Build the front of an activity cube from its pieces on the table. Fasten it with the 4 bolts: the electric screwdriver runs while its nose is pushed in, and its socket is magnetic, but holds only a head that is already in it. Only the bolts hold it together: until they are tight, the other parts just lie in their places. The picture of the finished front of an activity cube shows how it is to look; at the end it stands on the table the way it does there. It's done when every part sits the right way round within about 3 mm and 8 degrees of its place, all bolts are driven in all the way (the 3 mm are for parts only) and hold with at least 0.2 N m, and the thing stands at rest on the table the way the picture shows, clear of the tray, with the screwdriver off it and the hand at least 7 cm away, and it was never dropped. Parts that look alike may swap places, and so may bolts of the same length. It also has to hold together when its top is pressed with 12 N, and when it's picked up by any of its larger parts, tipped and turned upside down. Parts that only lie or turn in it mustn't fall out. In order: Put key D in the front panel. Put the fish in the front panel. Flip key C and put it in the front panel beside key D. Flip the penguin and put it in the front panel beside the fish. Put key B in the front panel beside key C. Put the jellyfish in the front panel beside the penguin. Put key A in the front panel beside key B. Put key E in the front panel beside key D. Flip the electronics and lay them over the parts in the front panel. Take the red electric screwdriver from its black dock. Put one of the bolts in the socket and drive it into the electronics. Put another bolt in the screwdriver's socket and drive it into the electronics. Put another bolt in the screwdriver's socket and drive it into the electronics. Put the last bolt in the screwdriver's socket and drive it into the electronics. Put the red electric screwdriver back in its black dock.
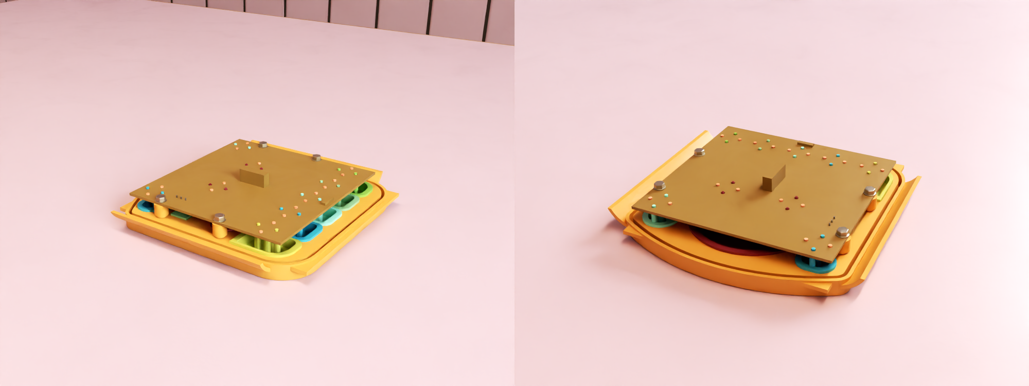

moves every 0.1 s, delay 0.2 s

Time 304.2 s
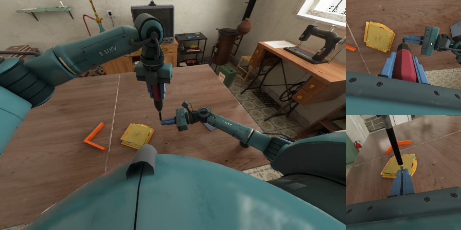C551 R484623337404527498498500600002e590593287 L484577337500600500599500485034e420535299

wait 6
L500499500
L500500500
L500501500
L500501500
L500501499
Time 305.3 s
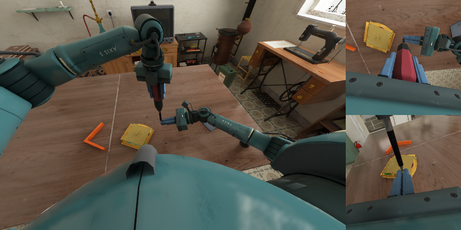C551 R484622337404527498498500600002e590593287 L484577337500600500599500485034e420535299

L500501499
L500501500
L500501500
L501501500
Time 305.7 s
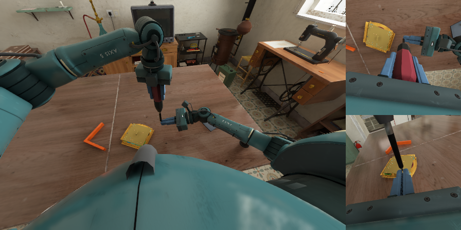C551 R484622337404527498498500600002e590593287 L484578337500600500599500485034e420536299

R500499500
hold
hold
hold
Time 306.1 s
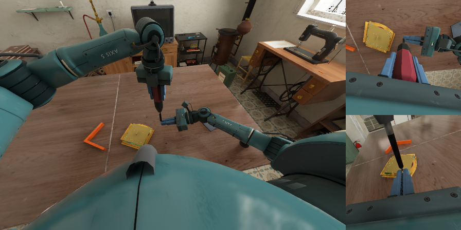C551 R484623337404527498498500600002e590593287 L484579337499600500599501485034e421536300

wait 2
Le499497500
L500501500
L500503500
L500504500
L500503500
L500503500
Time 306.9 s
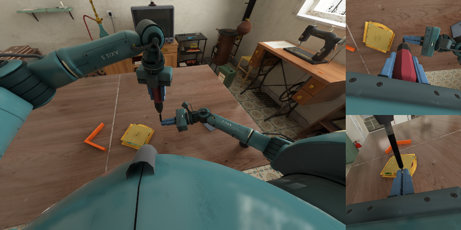C551 R484624337404527498498500600002e590593287 L484580337499600500599501485034e420536300

L500504500
hold
hold
hold
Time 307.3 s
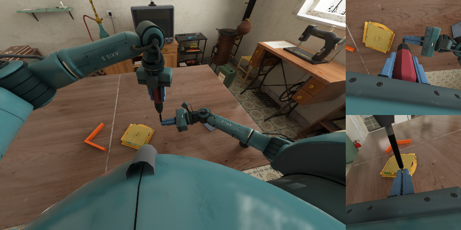C551 R484624337404528498498500600002e590593287 L484581337500600500599500485034e420537299

hold
hold
hold
R500498500500500502500
R499498500500500506500
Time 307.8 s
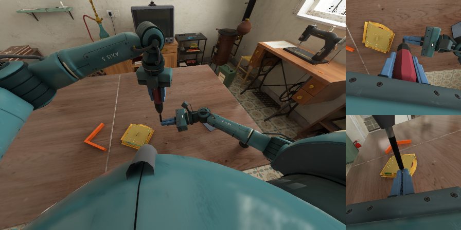C551 R484624337404527498498500600002e590593287 L484581337500600500599500485034e420537299

R498497499500500511500
R498497499500500513500
R498497499500500513500
R497497500500500513500
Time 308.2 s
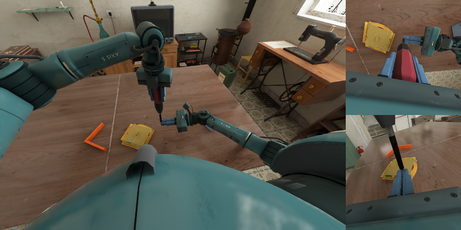C551 R484623337402517498498500600002e588596285 L484581337499600500599501485034e420537299

R497497499501500512500
L501502499
hold
R499500500500499501500 L501502500
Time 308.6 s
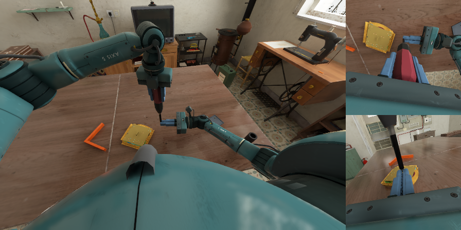C551 R483623337400501499499499600002e581602280 L484581337499600500599501485034e420537299

R499502500
R499502499
hold
hold
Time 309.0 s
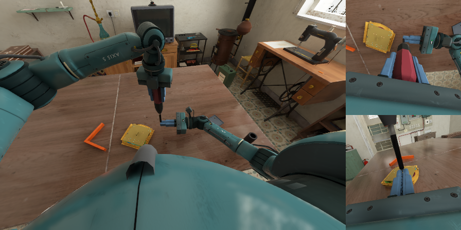C551 R483624337400500498498499600002e580602280 L484581337499600500599501485034e421537299

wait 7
R499498500
R499496500
R498495500
R498495500
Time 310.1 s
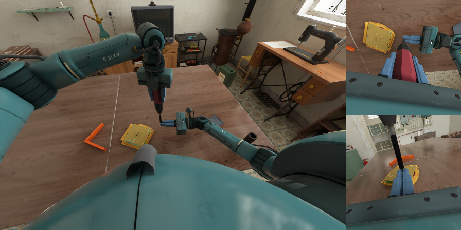C551 R483624337400500498498499600002e580602280 L484581337499600500599501485034e421537300

R498495500
hold
hold
hold
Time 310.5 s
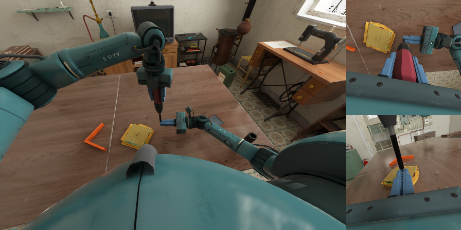C551 R482623337400501498498500600002e580602280 L484581337498600500599502485034e421537300

R498498500
R498500500
R498500500
R499500500
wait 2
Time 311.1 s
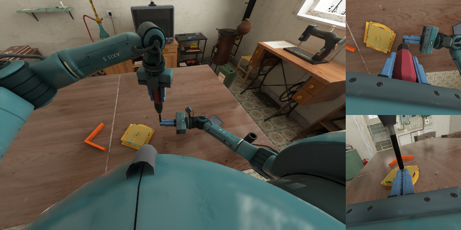C551 R482624337400500498498499600002e580602280 L484581337498600500599502485034e421537300

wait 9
R498497499
R498496499
R498495499
R498495500
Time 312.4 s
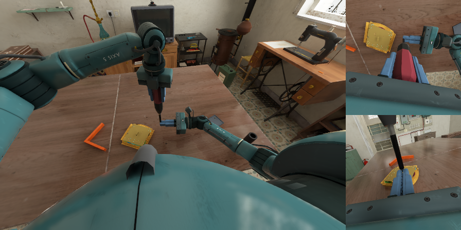C551 R482624337400500498498499600002e580602280 L484581337498600500599502485034e421537300

hold
R498496500
hold
hold
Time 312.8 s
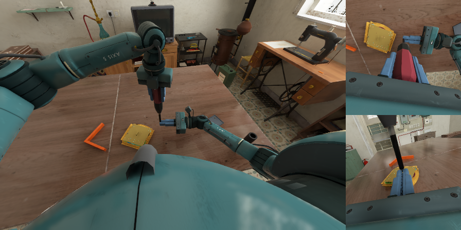C551 R482623337400501498498500600002e580602280 L484581337498600500599502485034e421537300

R498498499
R498500499
R498500499
hold
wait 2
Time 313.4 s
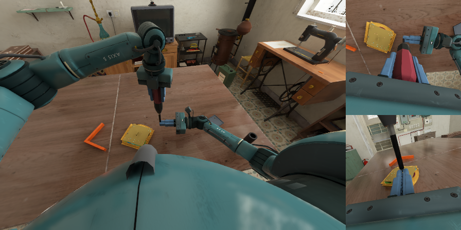C551 R482624337400501498498499600002e580602280 L484581337497600500599503486034e421537300

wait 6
L502499500
L502497500
L502495499
L502494499
L502492500
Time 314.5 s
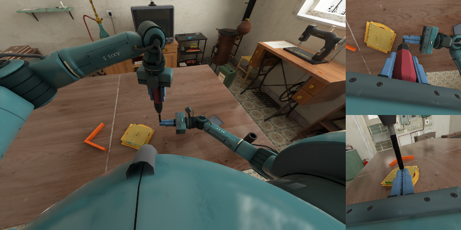C551 R482623337400500498498499600002e580602280 L484581337497600500599503486034e421536300

L502491500
L499492500
R500503500 L499493500
L500495500
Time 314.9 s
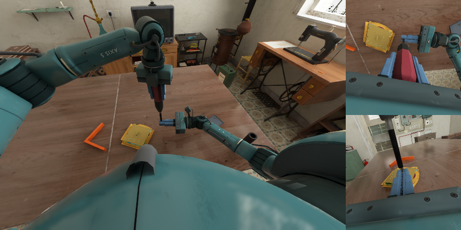C551 R481623337400500498498499600002e579602280 L484578337500600500599500485034e421536300

hold
L500498500
hold
hold
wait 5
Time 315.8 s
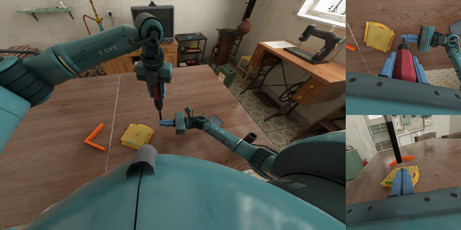C551 R481623337400500498498499600002e579602280 L484577337500600500599500485034e420535300

R502500500
R508500500
R516500500500500498500
R526502502500500494500
R534504504500500489500
R543507506500500481500
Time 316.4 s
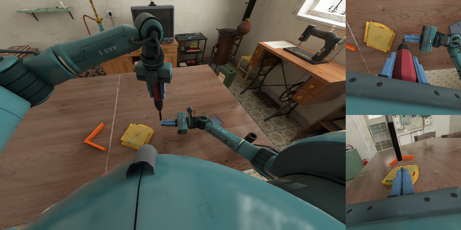C551 R485624337400501498498499600002e582602280 L484577337500600500599500485034e421535299

R549509507501500474500
R552509508501500469500
R551510508500499468500
R552510509500499467500
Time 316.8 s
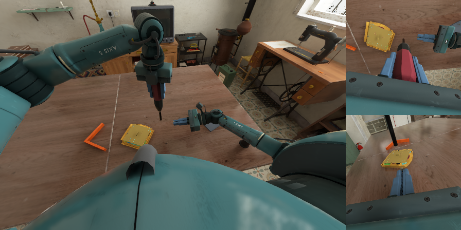C551 R503626340404528498498499600002e598591282 L484577337500600500599500485034e420535299

R553510509501500467500
R555510509501500467500
R555511509500500468500
R554511509501501468500
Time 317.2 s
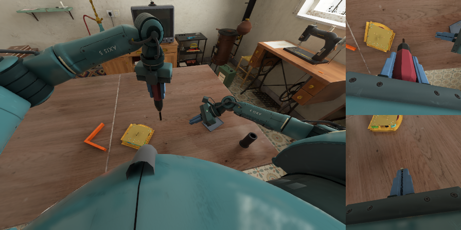C551 R526631344429570499497499600002e610573287 L484577337500600500599500485034e420535299

R552509509501500469500
R545508508500500474500
R535507506500500479500
R525506503500500485500
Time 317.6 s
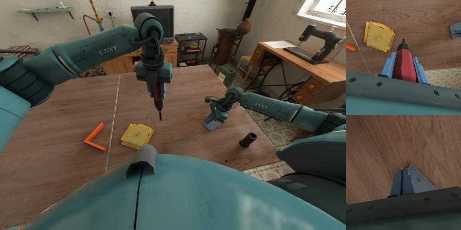C551 R550635348470595500498499600002e612565291 L484577337500600500599500485034e420535300

R517504503500500490500
R512505502500500493500
R509506501500500494500
R506508501500500496500
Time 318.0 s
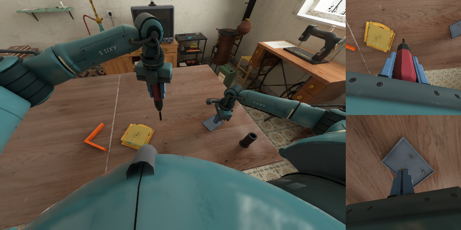C551 R562638350493600500498500600002e611564293 L484577337500600500599500485034e420535300

R503509501500500498500
R501510500
R500509499
hold
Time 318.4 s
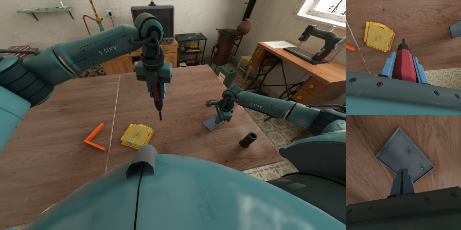C551 R565641350500600500498500600002e610565293 L484577337500600500599500485034e420535300

R500501500
hold
hold
hold
hold
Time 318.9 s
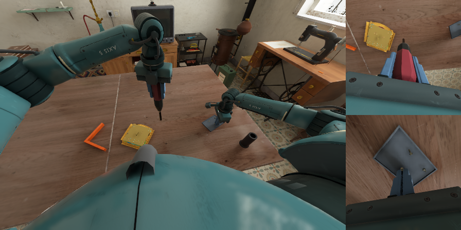C551 R566644350500600500498500600002e609566293 L484577337500600500599500485034e420535300

R500500500501500500515
R500500500501499500509
R500500500
hold
hold
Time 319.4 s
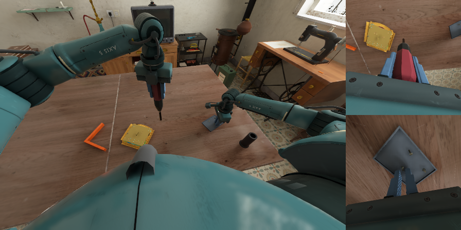C551 R565644350500600501497499600011e610566293 L484577337500600500599500485034e420535300

hold
R500499500
R500496500
R500492501500500500503
R501490502500500500503
R502489502500500500496
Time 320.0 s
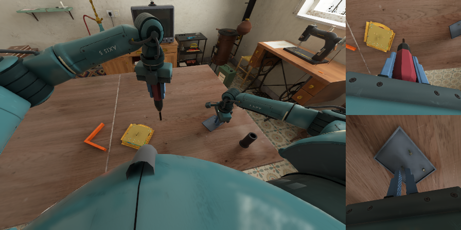C551 R565642350500600501497499600011e610566293 L484577337500600500599500485034e420535299

R504486503
R505483504
R505485504
R504490503
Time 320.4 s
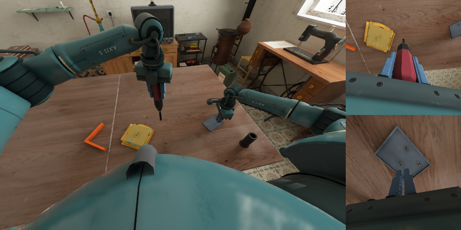C551 R567637352500600501497499600006e611564293 L484577337500600500599500485034e420535300

R502494502
R501498501
hold
hold
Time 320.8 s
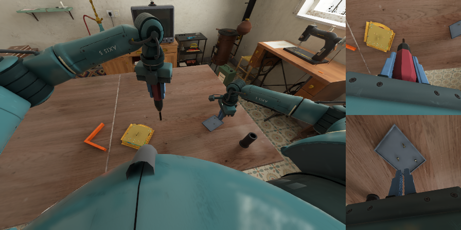C551 R568633353500600501497499600006e612562293 L484577337500600500599500485034e420535300

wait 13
R499502499500498500500
R498505498500494500500
R497508497500489500500
R495511497499485500500
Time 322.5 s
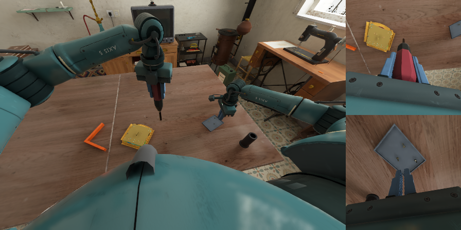C551 R568633353500600501496499600006e612562293 L484577337500600500599500485034e420535300

R495512497499485500500
R496510497500488500500
R498506498500492500500
R499502499
